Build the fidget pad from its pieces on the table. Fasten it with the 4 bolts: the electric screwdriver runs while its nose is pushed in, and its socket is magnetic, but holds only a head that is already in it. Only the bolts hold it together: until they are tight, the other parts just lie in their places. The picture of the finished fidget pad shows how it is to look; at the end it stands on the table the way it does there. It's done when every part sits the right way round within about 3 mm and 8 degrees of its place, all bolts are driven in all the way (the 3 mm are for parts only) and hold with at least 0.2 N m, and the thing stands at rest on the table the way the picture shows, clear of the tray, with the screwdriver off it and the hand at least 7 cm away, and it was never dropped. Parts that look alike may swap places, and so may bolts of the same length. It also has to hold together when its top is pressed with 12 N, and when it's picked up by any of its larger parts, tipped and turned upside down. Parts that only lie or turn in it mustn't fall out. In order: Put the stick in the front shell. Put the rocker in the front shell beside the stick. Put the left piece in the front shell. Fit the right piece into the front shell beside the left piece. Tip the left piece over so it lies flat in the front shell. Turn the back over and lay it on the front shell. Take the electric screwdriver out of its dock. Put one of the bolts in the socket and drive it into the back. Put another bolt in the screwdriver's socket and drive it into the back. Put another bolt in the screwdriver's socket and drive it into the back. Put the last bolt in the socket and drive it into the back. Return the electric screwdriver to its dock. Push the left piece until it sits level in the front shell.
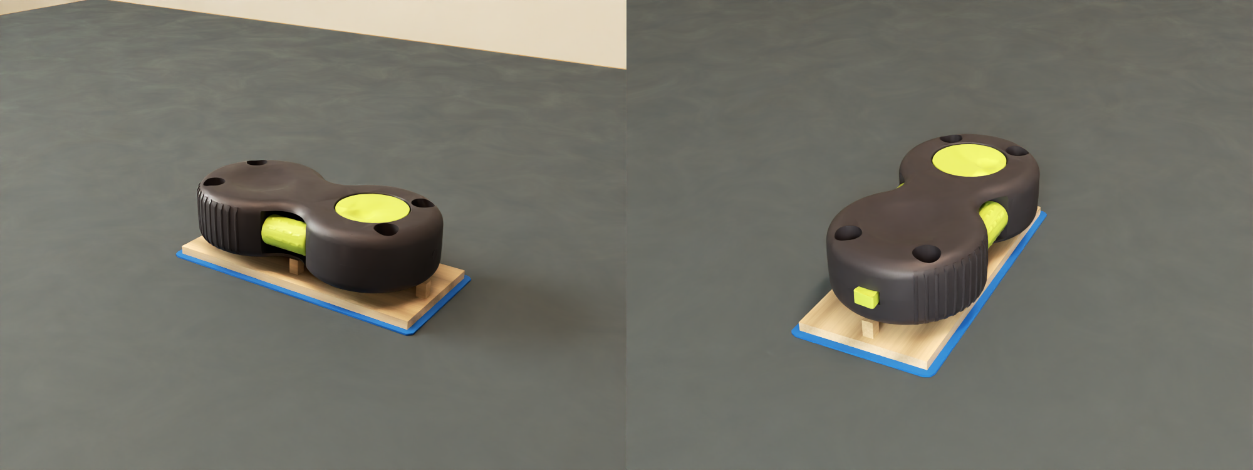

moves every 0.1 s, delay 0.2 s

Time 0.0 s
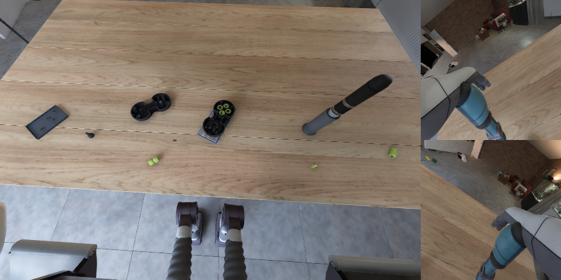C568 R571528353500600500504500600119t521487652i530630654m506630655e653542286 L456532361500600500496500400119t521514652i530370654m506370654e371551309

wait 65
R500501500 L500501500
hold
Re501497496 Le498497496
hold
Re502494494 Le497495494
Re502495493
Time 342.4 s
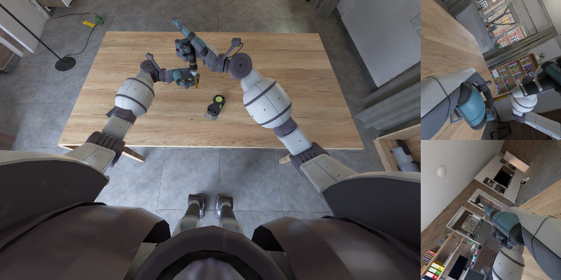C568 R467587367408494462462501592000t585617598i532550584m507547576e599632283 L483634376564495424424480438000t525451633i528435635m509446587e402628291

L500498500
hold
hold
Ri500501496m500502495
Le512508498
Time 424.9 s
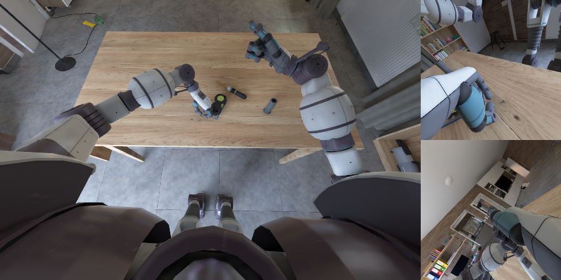C568 R530585364408494462462496592000t571623596i533557570m507555566e627627258 L491682363495599488410501545000t524457633i527427635m508445593e394608309

hold
hold
hold
Lm500499500
hold
hold
Lm500500501
L500501501
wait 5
Lm501500500
hold
hold
hold
Lm499500500
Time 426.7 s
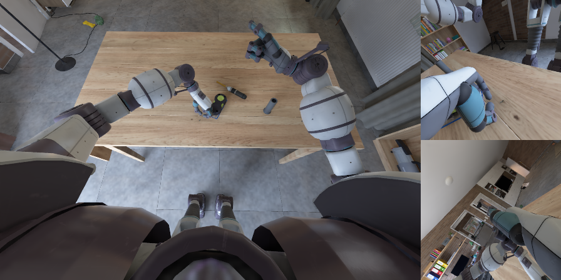C568 R530585364408494462462496592000t571623596i533557571m507555566e627627258 L491682363495599488410501545000t524457633i527427635m509446593e394608309

hold
hold
hold
L499501498
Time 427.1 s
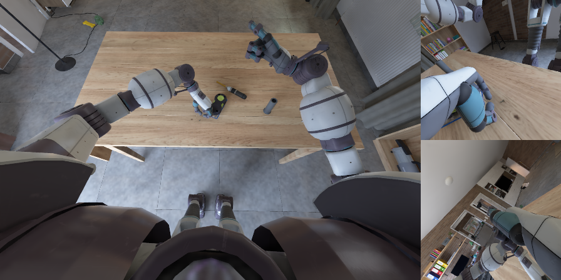C568 R530585364408494462462496592000t571623596i533557570m507555566e627627258 L491682363495599488410501544000t524457633i527427635m508446593e394608309

L497501496
L495503493500501500500
L493505490500502500500
L493507489499502500500e493499496
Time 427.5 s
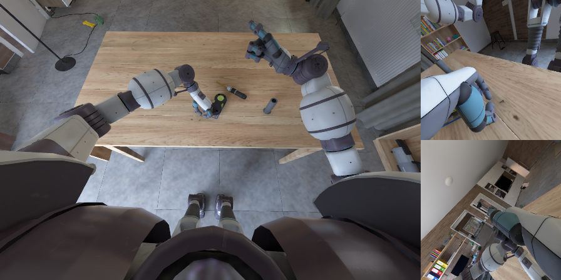C568 R530585364408494462462496592000t571623596i533557570m507555566e627627258 L491682362495599488410501544000t524457633i527427635m508446593e393608309

L494506491499502500500
L496505495
L498504497
hold
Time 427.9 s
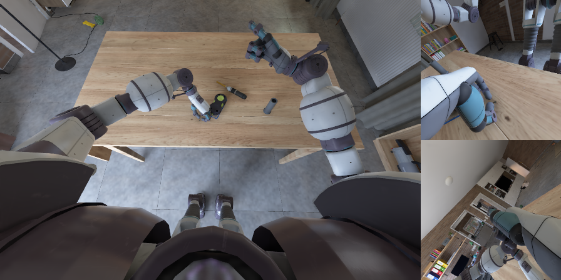C568 R530585363408494462462496592000t571623596i533557570m507555566e627627258 L488684358494599488411501546000t524457633i527427635m508446593e391608307

hold
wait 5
L500501500
L500501500501500499500
L500502500
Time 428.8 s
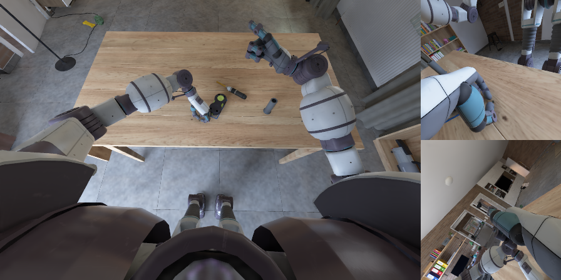C568 R530585363408494462462496592000t571623596i533557570m507555566e627627258 L487685357494599487412501547000t524457633i527427635m508446593e391609306

L500502500
L500503500
hold
L500500500
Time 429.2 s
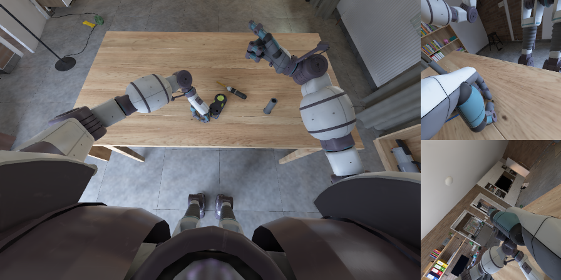C568 R530585364408494462462496592000t571623596i533557570m507555566e627627258 L487686358495599488412501547000t524456633i527427635m508446593e390609306

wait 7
L500502500
Lt500497500i500503500
Lt500496500i501505500
L500502499
Lt500496500i501505500
